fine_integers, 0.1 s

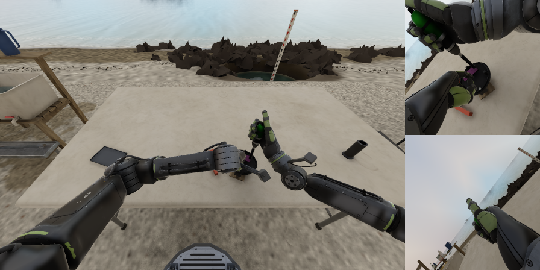R 482 -152 250, 32 92 21, 91 -36 21, 0, tips 67 95 80, 22 47 83, 5 36 71, -11 35 70, -28 43 74. L 407 -128 85, 0 1 -100, -87 50 1, 0, tips 32 -77 94, 29 -110 121, 6 -40 64, -10 -38 59, -22 -38 55. Base. Head 0 45. Camera 104 -2 591, 71 0 -71, 0 -100 0
48233,-15248,24958,-12007,-10665,-17281,0,6715,9462,7968,2181,4713,8283,539,3609,7059,-1131,3452,6956,-2797,4326,7370,40703,-12820,8546,-15719,27196,104,0,3224,-7749,9439,2895,-10994,12144,567,-3998,6409,-973,-3791,5886,-2165,-3788,5453,0,0,0,6,7860

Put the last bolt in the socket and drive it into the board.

48233,-15253,25125,-12019,-10710,-17272,0,6384,9586,7976,2182,4626,8099,534,3759,6808,-1138,3572,6702,-2786,4314,7243,40702,-12803,8552,-15716,27197,102,53,3310,-7805,9386,2836,-10962,12184,562,-4078,6401,-976,-3798,5861,-2151,-3789,5453,10,-6,-3,8,7861
